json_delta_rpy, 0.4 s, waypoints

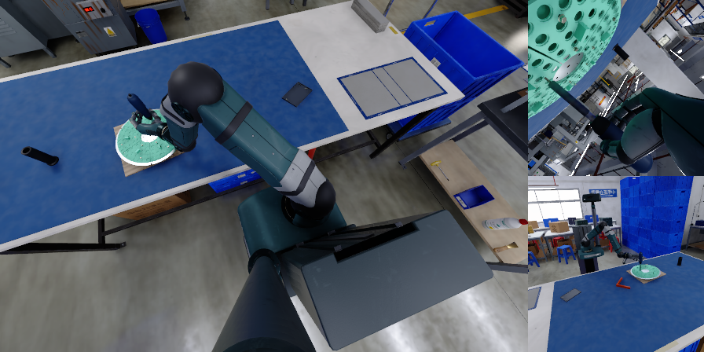R 605 441 161, 100 8 -2, -8 100 0, 24, tips 16 29 123, 22 67 125, 4 68 124. Base. Camera -7 155 721, 34 -12 -93, -33 -95 0

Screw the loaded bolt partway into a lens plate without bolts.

{"arm": {"position": {"x": -0.1, "y": -0.4, "z": -3.5}, "grip": 0.09, "thumb": {"thumb_x": 1.6, "thumb_y": 25.1, "thumb_z": -8.7}, "index": {"index_x": -1.7, "index_y": -17.7, "index_z": -5.4}, "middle": {"middle_x": 0.2, "middle_y": -8.8, "middle_z": -3.4}}}
